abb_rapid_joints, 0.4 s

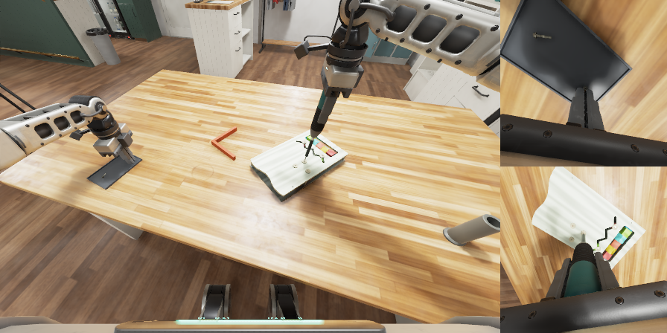R joints 95 37 -84 85 -87 99 -32, 504 -186 225, 0 0 -100, 98 -17 0, 34. L joints 71 48 -83 51 -95 76 93, 535 434 15, 0 0 -100, 100 -1 0, 2. Torso joints 365. Base. Head 0 50. Camera 117 0 474, 64 0 -77, 0 -100 0
T_ROB_R: MoveAbsJ [95.2,36.9,-84.0,84.5,-86.8,99.4,-32.0], vmax, fine, tool0;
T_ROB_R: g_MoveTo 34.0;
T_ROB_L: MoveAbsJ [71.3,47.6,-83.2,50.8,-95.4,76.4,92.7], vmax, fine, tool0;
T_ROB_L: g_MoveTo 1.8;
Set_torso [365.4];
Set_base [0.0,0.0,0.0];
Set_head [0.0,50.0];

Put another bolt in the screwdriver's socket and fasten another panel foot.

T_ROB_R: MoveAbsJ [94.1,37.1,-84.4,85.1,-87.6,98.2,-31.7], vmax, fine, tool0;
T_ROB_R: g_MoveTo 0.4;
T_ROB_L: MoveAbsJ [71.1,47.6,-83.2,50.6,-95.5,76.3,92.6], vmax, fine, tool0;
T_ROB_L: g_MoveTo 0.0;
Set_base [0.0,-0.1,0.0];
Set_head [0.1,49.9];
